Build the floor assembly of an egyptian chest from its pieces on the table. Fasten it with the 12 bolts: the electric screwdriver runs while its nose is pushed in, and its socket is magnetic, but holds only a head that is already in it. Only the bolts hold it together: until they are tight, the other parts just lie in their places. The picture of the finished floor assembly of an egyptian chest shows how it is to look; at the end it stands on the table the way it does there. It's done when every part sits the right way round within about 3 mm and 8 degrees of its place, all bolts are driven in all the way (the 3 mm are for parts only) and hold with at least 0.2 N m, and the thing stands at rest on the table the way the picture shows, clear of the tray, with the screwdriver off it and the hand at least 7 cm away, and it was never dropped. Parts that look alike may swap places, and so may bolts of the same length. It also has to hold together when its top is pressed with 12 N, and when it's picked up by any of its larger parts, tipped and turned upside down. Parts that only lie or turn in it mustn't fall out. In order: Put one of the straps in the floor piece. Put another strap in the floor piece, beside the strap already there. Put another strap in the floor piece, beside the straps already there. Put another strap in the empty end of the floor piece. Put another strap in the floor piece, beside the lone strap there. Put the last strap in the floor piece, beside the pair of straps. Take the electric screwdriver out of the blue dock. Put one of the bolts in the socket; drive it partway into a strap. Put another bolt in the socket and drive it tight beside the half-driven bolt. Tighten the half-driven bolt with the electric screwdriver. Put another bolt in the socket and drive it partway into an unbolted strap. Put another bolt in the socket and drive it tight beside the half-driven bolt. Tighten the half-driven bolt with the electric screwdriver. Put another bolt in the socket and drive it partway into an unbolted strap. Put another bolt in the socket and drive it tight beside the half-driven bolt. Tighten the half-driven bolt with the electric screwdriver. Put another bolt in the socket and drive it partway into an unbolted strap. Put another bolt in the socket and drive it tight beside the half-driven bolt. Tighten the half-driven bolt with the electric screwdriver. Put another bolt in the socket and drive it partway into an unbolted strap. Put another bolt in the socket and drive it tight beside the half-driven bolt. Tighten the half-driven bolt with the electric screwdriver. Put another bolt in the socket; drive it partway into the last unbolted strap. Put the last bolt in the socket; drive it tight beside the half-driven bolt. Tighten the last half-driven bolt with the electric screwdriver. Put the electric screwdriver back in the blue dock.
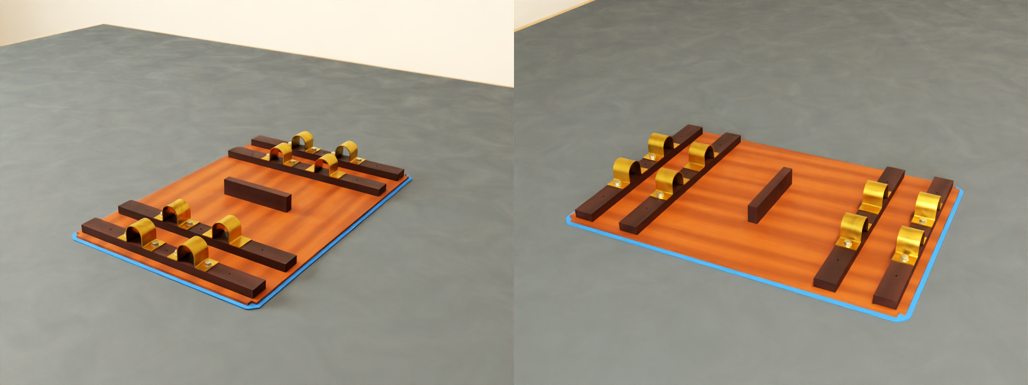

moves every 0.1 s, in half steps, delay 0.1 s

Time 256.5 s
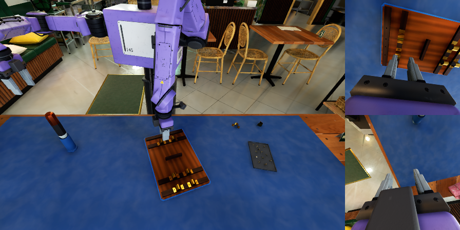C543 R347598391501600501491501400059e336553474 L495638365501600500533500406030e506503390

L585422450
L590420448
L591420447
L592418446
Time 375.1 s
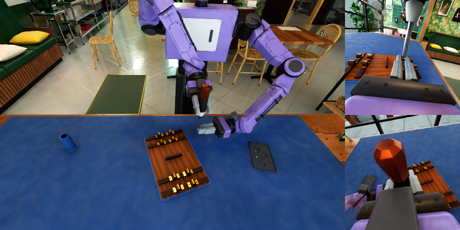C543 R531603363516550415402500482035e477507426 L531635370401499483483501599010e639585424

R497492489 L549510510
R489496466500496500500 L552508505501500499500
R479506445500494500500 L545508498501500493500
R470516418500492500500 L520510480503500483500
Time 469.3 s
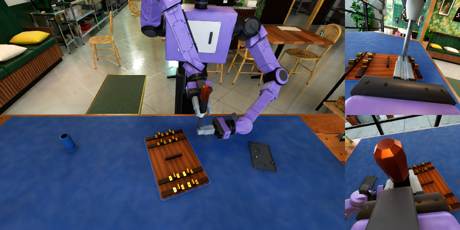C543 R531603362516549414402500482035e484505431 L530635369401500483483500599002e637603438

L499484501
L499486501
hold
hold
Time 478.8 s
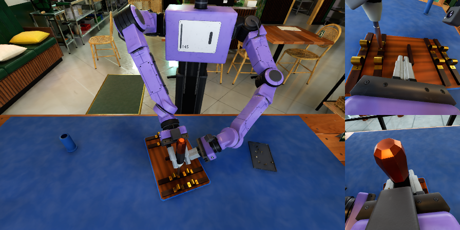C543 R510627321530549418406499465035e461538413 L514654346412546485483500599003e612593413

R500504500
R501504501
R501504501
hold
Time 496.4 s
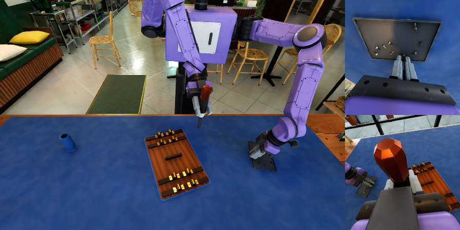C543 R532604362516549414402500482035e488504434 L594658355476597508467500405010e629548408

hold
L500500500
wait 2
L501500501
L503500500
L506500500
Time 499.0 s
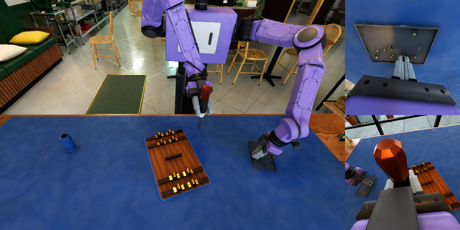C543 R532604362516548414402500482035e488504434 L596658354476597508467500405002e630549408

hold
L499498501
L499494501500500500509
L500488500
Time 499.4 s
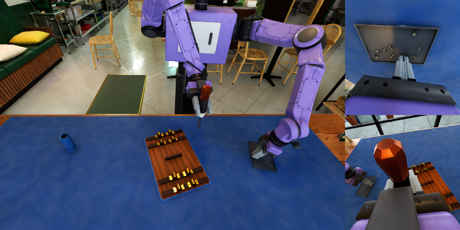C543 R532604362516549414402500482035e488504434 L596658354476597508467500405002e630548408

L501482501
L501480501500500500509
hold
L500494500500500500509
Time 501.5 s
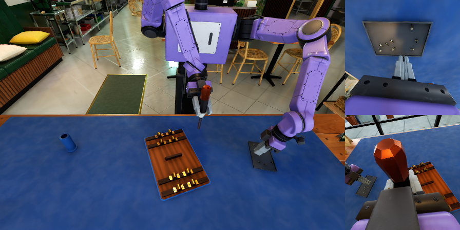C543 R532604362516549414402500482035e488504434 L595649354474596505461495408003e633542411

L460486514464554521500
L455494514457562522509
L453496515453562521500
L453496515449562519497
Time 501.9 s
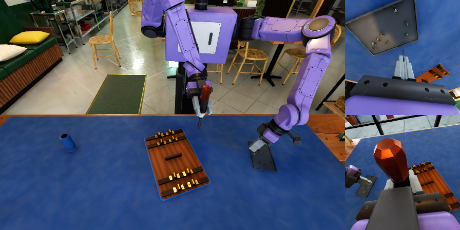C543 R532604362516549414402500482035e488504434 L588647357463593495435470431002e641544416

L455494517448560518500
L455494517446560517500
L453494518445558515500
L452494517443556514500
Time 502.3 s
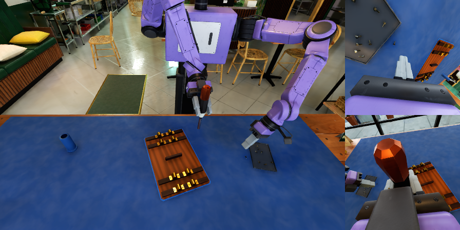C543 R532604362516549414402500482035e488504434 L580647359450585482421447471000e648549422

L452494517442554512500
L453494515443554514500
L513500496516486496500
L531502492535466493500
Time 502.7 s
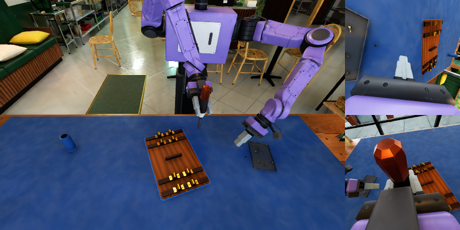C543 R532604363516549414402500482035e488504434 L574647362440576476421439505000e652555426

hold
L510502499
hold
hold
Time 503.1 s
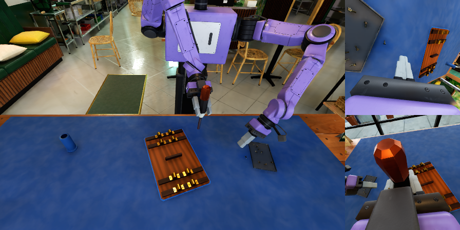C543 R532604362516549414402500482035e488504434 L577646360446581479420442484000e650551424

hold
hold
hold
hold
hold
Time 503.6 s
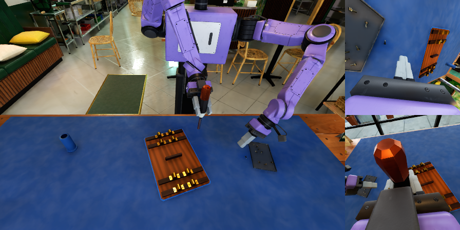C543 R532604362516549414402500482035e488504434 L578646360446581479420442484000e650551424

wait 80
L499500501499502499514
L500500500492512494510
L503500497485524490500
L506500494475540483500
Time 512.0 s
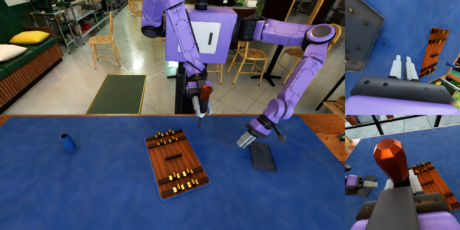C543 R532604362516549414402500482035e488504434 L578647360446582479418444488010e650551424

L506502492468552476500
L507502490462560473500
L507502490462564470500
L507500490463566471500
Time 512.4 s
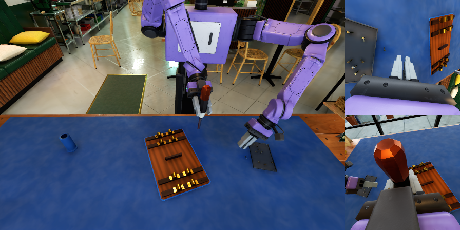C543 R532604362516549414402500482035e488504434 L579647358451585479413456524010e648550422

L506500489465566470500
L506502489466568471500
L507502490466568471500
L507502490469568471500e483486486
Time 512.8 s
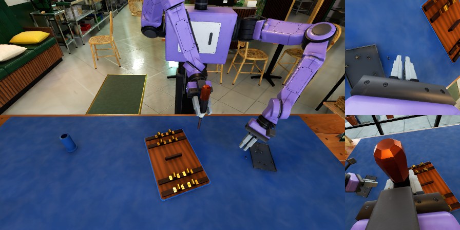C543 R532604362516549414402500482035e488504434 L581648357457588479423477559010e647549421

L509502489469568471500
L509502489472570471500
L507502490473570470500
L507500490473570470500
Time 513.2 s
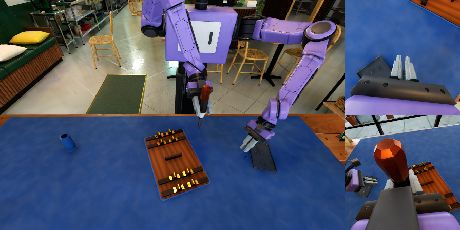C543 R532604362516549414402500482035e488504433 L583648354465591479456504590010e643547418

L507500490475570471500
L507500490478572472500
L507502490479572470500
L507502490479572470500
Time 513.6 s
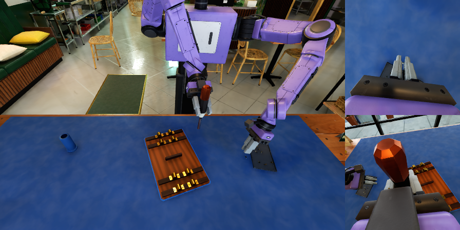C543 R532604362516549414402500482035e488504433 L584648352472594479499522598010e641545416

L507502490482572470500
L507502490485574470500
L507500490485574470500
L507500490486574472500
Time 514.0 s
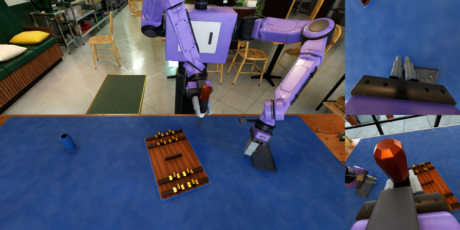C543 R532604362516549414402500482035e488504433 L585649349479596479544528585010e637544414

L509500492488574470500
L507500490489574472500
L507500490490574470500
L507500490492574472500
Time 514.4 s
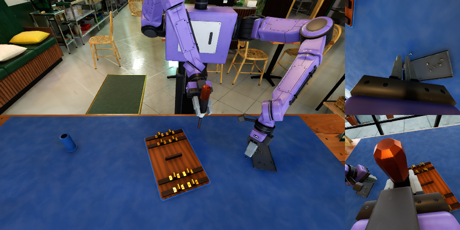C543 R532604362516549414402500482035e488504433 L586649347487597480580523555010e634543412

L509500492493574470500
L507502493495572472500
L506506492496566473500
L503518494497550480500
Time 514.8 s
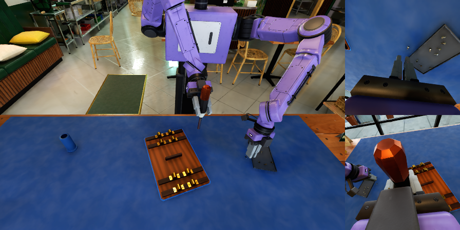C543 R532604362516549414402500482035e488504433 L587649346495598480598509515010e630542410

L503528497499532487500
L503530500
L503524500
L501516501
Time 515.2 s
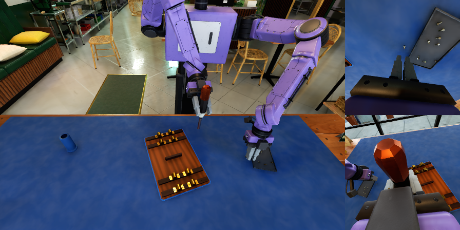C543 R532604362516549414402500482035e488504433 L587653345498598480600501496010e628544408

L500508500500500500500
hold
hold
hold
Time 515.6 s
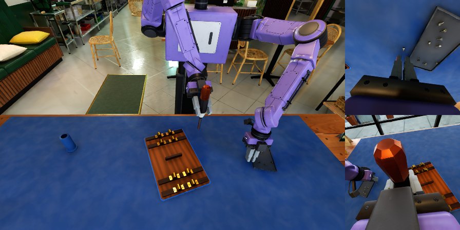C543 R532604362516549414402500482035e488504433 L588655345498598480600501496010e628545408

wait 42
L500500503
L499504507
L499506510500498500500
L497510511
L497510511501498499500
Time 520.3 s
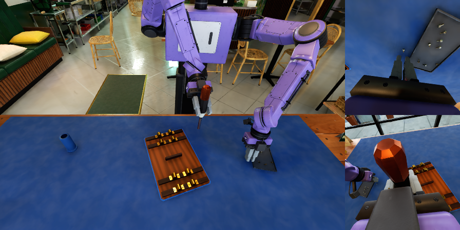C543 R532604362516549414402500482035e488504433 L587656346498598480600501497010e628545408

L497512508
L499510504
L501510501
L500508500
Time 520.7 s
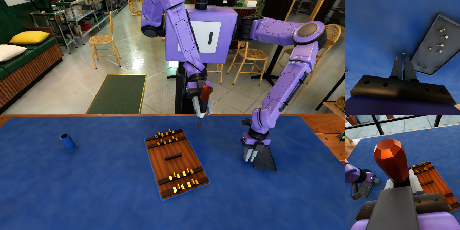C543 R532604362516549414402500482035e488504433 L587658347499598481600501497010e627546407

L500506500
L499504499
L500504500
L500504500
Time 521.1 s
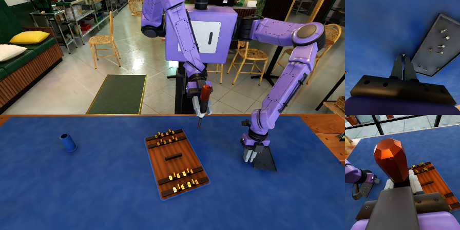C543 R532604362516549414402500482035e488504433 L587659347499598481600501497010e626547407

hold
L499504501
L499504501
L499506501
L500500500
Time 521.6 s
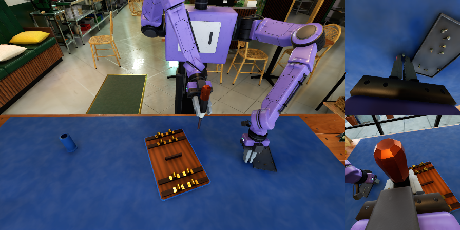C543 R532604363516548414402500482035e488504433 L587659347499598481600500497010e626547407

L499500501
hold
hold
hold
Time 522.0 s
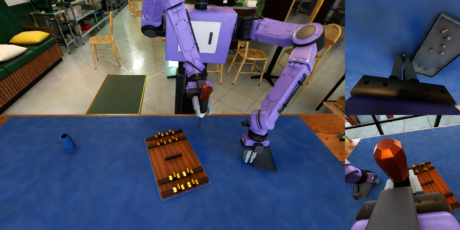C543 R532604362516549414402500482035e488504433 L587659347499598481600500497010e626547407

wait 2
L501500501500500500497
hold
L499498501
hold
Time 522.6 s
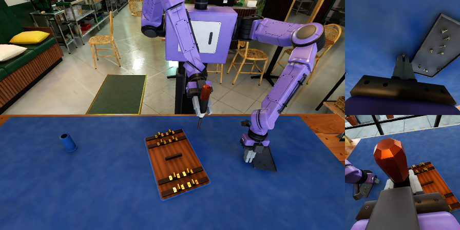C543 R532604362516549414402500482035e488504433 L587659347499598481600500497004e626547407

hold
hold
hold
L501500501
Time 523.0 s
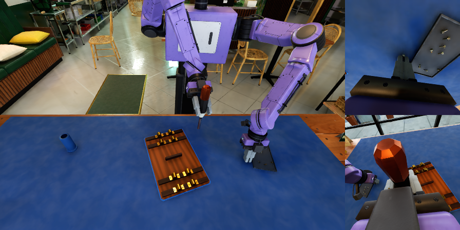C543 R532604362516549414402500482035e488504433 L587659347499598481600500497004e626547407

L501500504
L503500506
hold
L501500504
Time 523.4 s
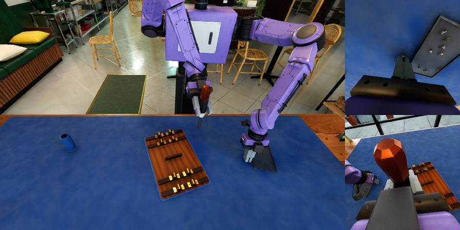C543 R532604362516549414402500482035e488504433 L587659348499598481600500497004e627546407

L500502503
L499504501
L499506501
L499510501
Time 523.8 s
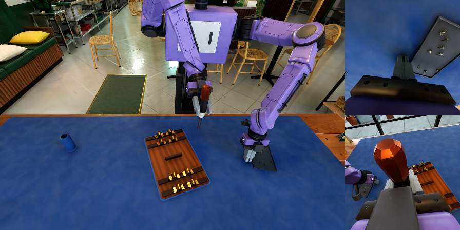C543 R532604363516548414402500482035e488504433 L587659348499598480600500497005e627547407

L500500500
hold
hold
hold
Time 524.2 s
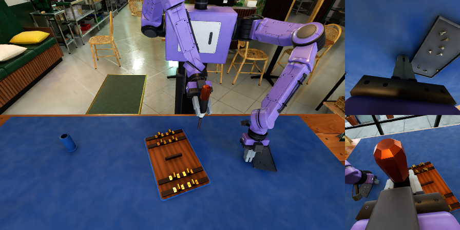C543 R532604362516549414402500482035e488504433 L587659348499598481600500497004e627546407

hold
hold
hold
L499500501499500501497
hold
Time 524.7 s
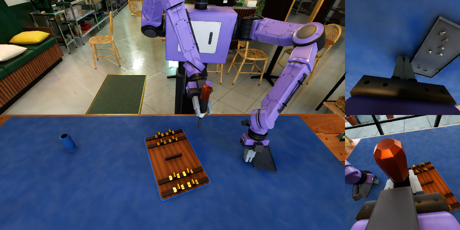C543 R532604362516548414402500482035e488504433 L587659348499598481600500497003e627546407

hold
L499500501
L499498501
L499496501500500500509
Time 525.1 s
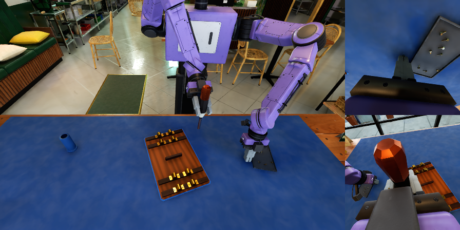C543 R532604362516549414402500482035e488504433 L587659348498598480600501497002e627546407

L499490501
L500482500
L500480500500500500509
hold
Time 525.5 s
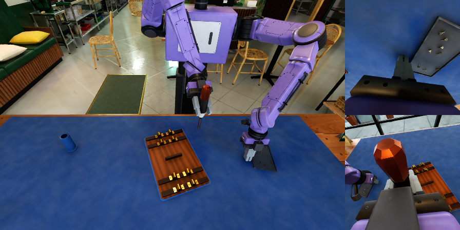C543 R532604362516549414402500482035e488504433 L587657348498598480600501497003e628545408

L501494501501500499509
hold
L500498500
hold
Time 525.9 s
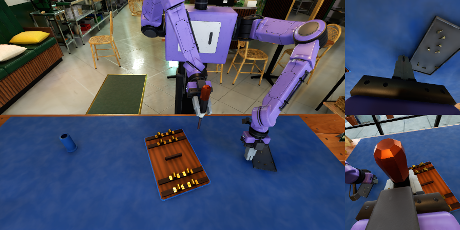C543 R532604362516549414402500482035e488504433 L587656348499598481600500497003e628545408

hold
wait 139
L500486500
L500464500
L500444500
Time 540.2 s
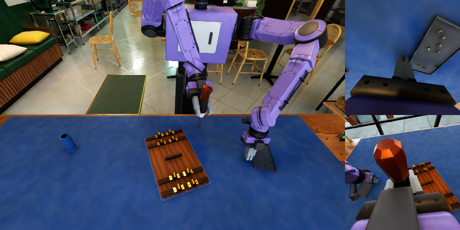C543 R532604362516549414402500482035e488504433 L587655348499598481600500497003e628543408

L501434501
L501432501
L501432501
L501446501500500500500
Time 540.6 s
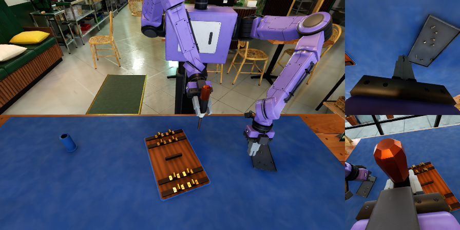C543 R532604362516548414402500482035e488504433 L587644348499598480600500497003e631537411

L501468501
hold
hold
L500498500
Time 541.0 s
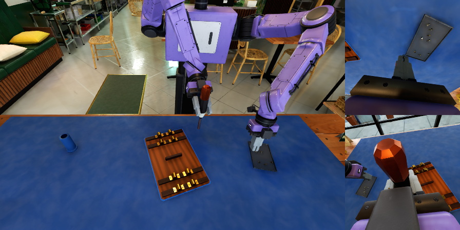C543 R532604362516549414402500482035e488504433 L588639348499598480600500497003e632535412

hold
hold
hold
L500500500
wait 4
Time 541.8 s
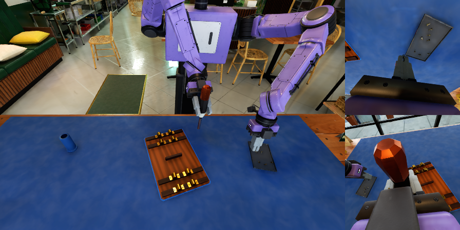C543 R532604362516549414402500482035e488504433 L588639348499598480600500497003e632535412

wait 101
L499500501499496501500
L493500504497486508500
L486502508494474517500
L477502511493458530500
L472504514493446538500
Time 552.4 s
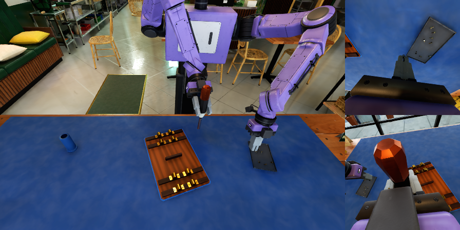C543 R532604362516549414402500482035e488504433 L586639349494597477599509510003e634535414

L467502515494438545500
L466502517498436549500
L466502517502436551500
L466502517505436554500
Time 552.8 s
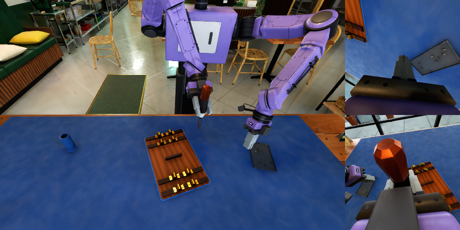C543 R532604362516549414402500482035e488504433 L580640351478593470583534544003e641540418

L467504518508436554500
L466502517511438557500
L467502518516440557500
L469502517519440557500
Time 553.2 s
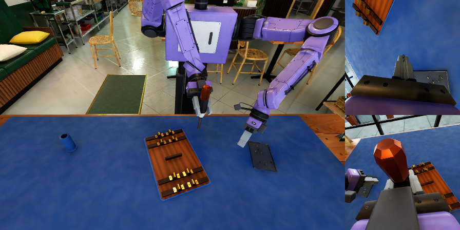C543 R532604362516549414402500482035e488504433 L575640354461585464546552572003e648546422

L469502517522444557500
L469500517519452557500
L469498517505476554500
L467496518485498551500
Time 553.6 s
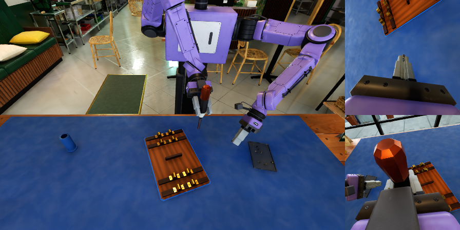C543 R532604362516549414402500482035e488504433 L569641357446573459506552585003e652554426

L467494518471514545500
L467494518464520544500
L466494520463522539500
L466496520470520541500
